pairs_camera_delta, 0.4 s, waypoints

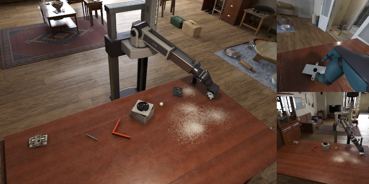R 615 -7 1689, 4 45 89, 94 29 -19, 22, tips 15 19 122, 15 77 123, 7 37 87, -8 31 78, -18 32 70. Base. Camera 1919, 3 -75 -66

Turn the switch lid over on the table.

position x=-8 y=+25 z=-23 rotation rx=+15.2 ry=+4.3 rz=-4.8 grip=-22 thumb thumb_x=+3 thumb_y=+31 thumb_z=-9 index index_x=+4 index_y=-32 index_z=-7 middle middle_x=+0 middle_y=-2 middle_z=-4 ring ring_x=+0 ring_y=-1 ring_z=-4 little little_x=+1 little_y=-1 little_z=-4 | base forward=+0 left=+0 turn_left=+0.0
